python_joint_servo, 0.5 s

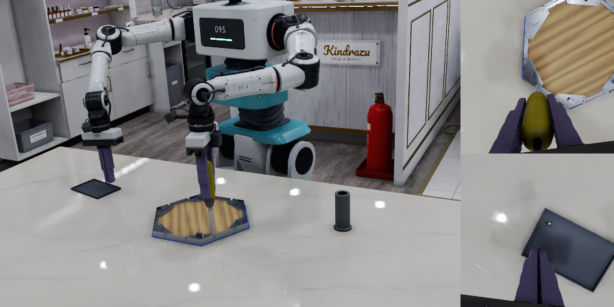R joints 90 29 -122 77 -79 54 22, 528 -182 40, 2 9 -100, 37 -92 -8, 2. L joints 75 43 -75 67 78 -90 142, 568 343 143, 0 0 -100, -87 -50 0, 34. Torso joints 397. Base. Camera 1464 1359 721, -66 -68 -34, -70 71 -7
right.servo_j([1.569, 0.507, -2.133, 1.347, -1.371, 0.941, 0.384])
right.gripper.move(0.002)
left.servo_j([1.317, 0.748, -1.317, 1.161, 1.369, -1.573, 2.482])
left.gripper.move(0.034)
torso.move(0.397)
base.move(0.000, 0.000, 0.000)

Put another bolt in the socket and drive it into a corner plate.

right.servo_j([1.439, 0.935, -1.944, 1.600, -1.195, 0.750, -0.306])
right.gripper.move(0.000)
left.servo_j([1.302, 0.748, -1.307, 1.158, 1.364, -1.565, 2.591])
left.gripper.move(0.024)
